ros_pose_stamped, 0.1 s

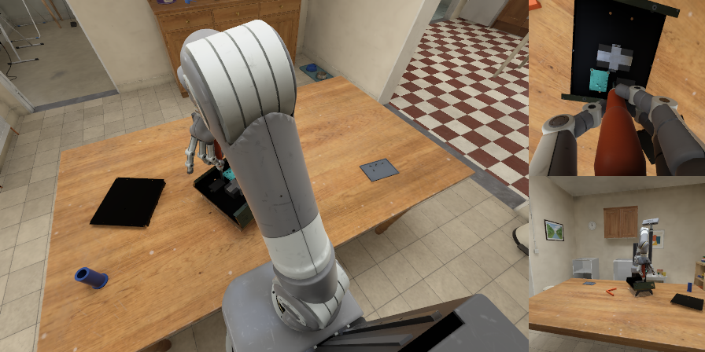R 561 55 210, -8 4 -100, -52 85 8, 18, tips 0 -24 174, 30 6 177, 0 18 177, -30 94 176. Base. Camera 8 125 776, 56 -26 -79, -42 -91 0
pose: {position: {x: 0.5611, y: 0.0552, z: 0.2104}, orientation: {x: 0.270, y: -0.962, z: -0.030, w: 0.032}}
gripper: {position: 0.0181}
thumb: {thumb_x: 0.0000, thumb_y: -0.0236, thumb_z: 0.1744}
index: {index_x: 0.0303, index_y: 0.0056, index_z: 0.1772}
middle: {middle_x: 0.0000, middle_y: 0.0178, middle_z: 0.1773}
ring: {ring_x: -0.0303, ring_y: 0.0941, ring_z: 0.1759}
base: {forward: 0.0000, left: 0.0000, turn_left: 0.000}

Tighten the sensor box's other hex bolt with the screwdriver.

pose: {position: {x: 0.5605, y: 0.0557, z: 0.2073}, orientation: {x: 0.270, y: -0.962, z: -0.031, w: 0.032}}
gripper: {position: 0.0031}
thumb: {thumb_x: 0.0000, thumb_y: -0.0016, thumb_z: 0.1654}
index: {index_x: 0.0303, index_y: -0.0041, index_z: 0.1728}
middle: {middle_x: 0.0000, middle_y: -0.0103, middle_z: 0.1627}
